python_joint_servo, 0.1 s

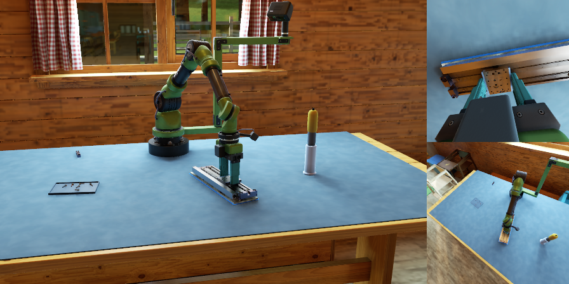R joints -26 41 -12 88 -5 60 67, 460 149 40, 0 1 -100, -96 -29 -1, 56. Camera 1844 -194 570, -94 20 -28, 20 98 0
arm.servo_j([-0.448, 0.722, -0.202, 1.541, -0.091, 1.042, 1.175])
arm.gripper.move(0.056)

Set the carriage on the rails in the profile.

arm.servo_j([-0.452, 0.723, -0.202, 1.539, -0.092, 1.044, 1.179])
arm.gripper.move(0.046)
